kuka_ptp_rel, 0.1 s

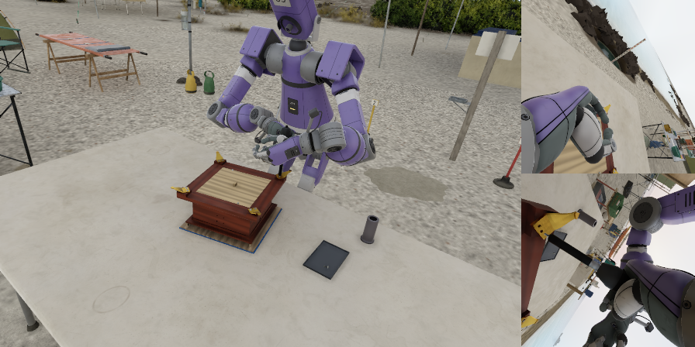R joints 57 14 -69 114 15 -31 -63, 423 213 283, 87 49 -11, -50 87 -6, 0, tips 12 51 118, 20 35 119, 7 41 72, -10 39 69. L joints 47 37 0 94 91 -78 56, 524 185 336, -13 -98 -17, -90 5 43, 3, tips 17 -34 107, 18 -60 108, 6 -43 74, -10 -40 66. Torso joints 477. Base. Camera 1281 745 763, -71 -51 -49, -61 79 7

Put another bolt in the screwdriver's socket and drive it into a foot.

R: PTP_REL {A1 -0.19, A2 0.20, A3 -0.04, A4 0.09, A5 -0.10, A6 0.16, A7 -0.02}
L: PTP_REL {A1 0.03, A2 0.00, A3 -0.01, A4 -0.07, A5 0.01, A6 -0.01, A7 -0.04}
L: GRIP(2.6)
